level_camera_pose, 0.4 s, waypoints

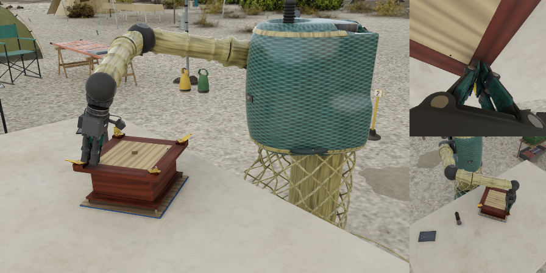R -358 490 1060, -26 97 3, -10 1 -100, 6. Base. Camera 661, 0 37 93, 100 1 0
R411622515474597503490501400006 B500500500

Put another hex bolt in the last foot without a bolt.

R410623515470595504490501400000
